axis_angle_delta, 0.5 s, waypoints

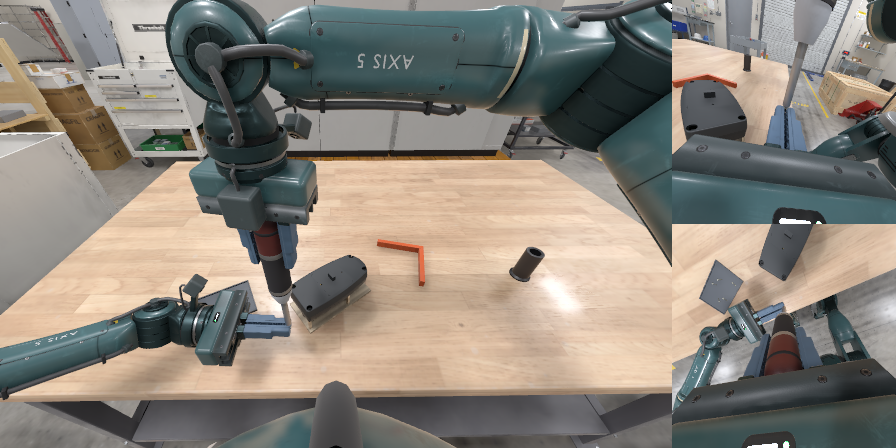R 331 79 1055, 0 1 -100, -17 -98 -1, 34. L 332 89 878, 0 -100 -7, -100 0 0, 3. Base. Head 0 39. Camera 115 0 1279, 78 0 -63, 0 -100 0

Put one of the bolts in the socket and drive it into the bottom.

right position: -0.1 0.0 -0.6; rotation: -0.97 0.20 -0.13 0.1; gripper: 0.0
left position: 0.0 -0.1 0.1; rotation: -1.00 0.01 -0.02 0.5; gripper: 0.5
